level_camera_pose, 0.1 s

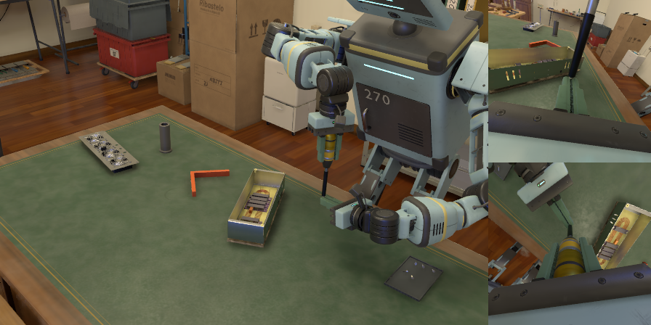R 237 663 1252, 1 100 -3, -95 0 -30, 32. L 243 802 1244, -57 17 80, 82 0 58, 2. Base. Camera 918, 1 48 88, 100 -2 0
R559666563501600497405500470032 L561700561443517580582500558002 B500500500

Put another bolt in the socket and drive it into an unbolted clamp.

R560666563501600497405500470000 L561700561443517580582500558000
